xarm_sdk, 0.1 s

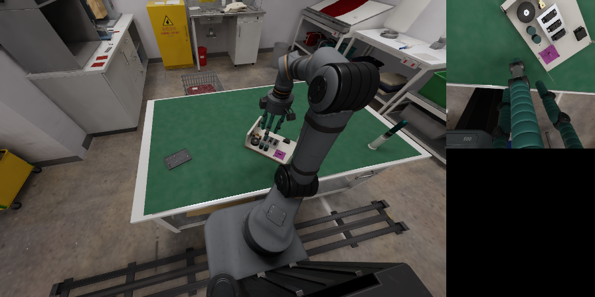R 446 -167 249, -2 0 -100, 77 -64 -1, 56. Base. Camera 12 152 773, 58 -13 -80, -22 -98 0
arm.set_servo_cartesian([445.7, -167.5, 249.1, -179.3, 0.5, 50.0])
arm.set_gripper_position(369)
base.move(0.0, 0.0, 0.0)

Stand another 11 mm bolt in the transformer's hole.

arm.set_servo_cartesian([450.3, -147.0, 240.9, -179.5, 0.4, 50.0])
arm.set_gripper_position(232)
base.move(0.0, -0.2, 0.0)
